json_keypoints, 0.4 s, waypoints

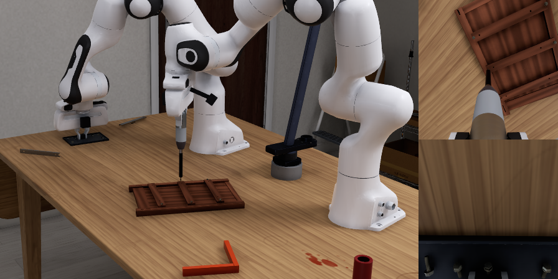R 407 -692 15, 0 0 -100, -100 7 0, 2. L 352 -84 221, -1 1 -100, 71 71 0, 32. Camera 1359 1529 774, -54 -78 -31, -83 56 2
{"right": {"points": [406.5, -692.1, 135.0, 417.5, -692.9, 15.0, 395.7, -691.4, 15.0]}, "left": {"points": [352.8, -85.3, 341.2, 370.2, -65.8, 221.2, 333.4, -102.6, 221.2]}}

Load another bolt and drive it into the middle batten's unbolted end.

{"right": {"points": [406.4, -692.3, 135.1, 416.5, -693.1, 15.1, 396.5, -691.7, 15.1]}, "left": {"points": [352.7, -84.9, 338.4, 358.9, -76.6, 218.4, 344.5, -91.1, 218.4]}}
